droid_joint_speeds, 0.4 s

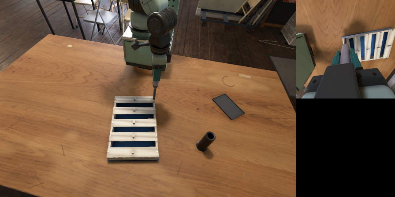R joints 22 30 53 135 -44 35 -38, 306 100 212, 0 0 -100, 97 25 0, 30. Camera 777 154 651, -61 -11 -79, -22 97 4

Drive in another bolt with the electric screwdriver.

[-0.01, 0.01, -0.02, 0.00, -0.02, -0.01, 0.01, 1.00]
